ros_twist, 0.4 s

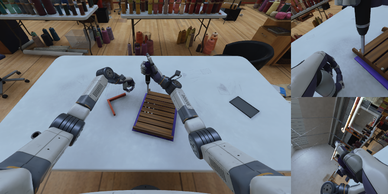R 670 39 257, -19 94 27, 96 13 23, 0, tips 65 97 78, 21 40 81, 5 39 78, -11 37 74, -29 45 71. L 692 93 54, -17 -30 -94, -87 50 0, 0, tips 18 -41 106, 20 -52 107, 7 -45 62, -10 -43 56, -22 -42 51. Base. Head 0 49. Camera 128 0 648, 65 0 -76, 0 -100 0

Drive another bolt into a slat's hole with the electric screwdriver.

right_twist: {linear: {x: 0.000, y: 0.000, z: -0.012}, angular: {x: 0.00, y: 0.00, z: 0.00}}
right_gripper: {position: 0.000}
right_thumb: {thumb_x: 0.000, thumb_y: 0.000, thumb_z: 0.000}
right_index: {index_x: 0.000, index_y: 0.000, index_z: 0.000}
right_middle: {middle_x: 0.000, middle_y: 0.000, middle_z: 0.000}
right_ring: {ring_x: 0.000, ring_y: 0.000, ring_z: 0.000}
right_little: {little_x: 0.000, little_y: 0.000, little_z: 0.000}
left_twist: {linear: {x: 0.000, y: 0.000, z: 0.000}, angular: {x: 0.00, y: 0.00, z: 0.00}}
left_gripper: {position: 0.000}
left_thumb: {thumb_x: 0.000, thumb_y: 0.000, thumb_z: 0.000}
left_index: {index_x: 0.000, index_y: 0.000, index_z: 0.000}
left_middle: {middle_x: 0.000, middle_y: 0.000, middle_z: 0.000}
left_ring: {ring_x: 0.000, ring_y: 0.000, ring_z: 0.000}
left_little: {little_x: 0.000, little_y: 0.000, little_z: 0.000}
cmd_vel: {linear: {x: 0.000, y: 0.000}, angular: {z: 0.000}}
head: {pan: 0.00, tilt: 0.00}
